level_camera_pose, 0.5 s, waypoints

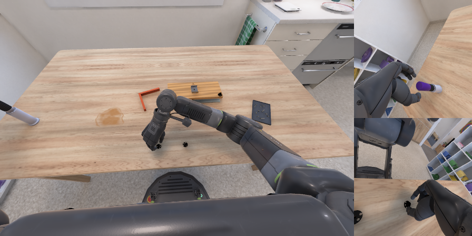R -82 522 184, 0 100 -1, -59 -1 -80, 12, tips 15 27 124, 15 66 125, 6 43 74, -10 40 66, -21 39 59. L -749 279 319, 5 100 -9, 90 -8 -42, 45, tips 14 -17 124, 24 -76 126, 6 -77 126, -10 -40 66, -21 -40 59. Base. Head -3 53. Camera 553, 1 85 53, 100 -1 0
R479631296500600499441499420012t500500500i500500500m500500500r500500500l500500500 L313570330505600491590492458045t500500500i500500500m500500500r500500500l500500500 B500500500 E500500

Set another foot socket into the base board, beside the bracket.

R480634296500600499440499420012t500502500m500501500 L313570329505600491590492458045l500500499
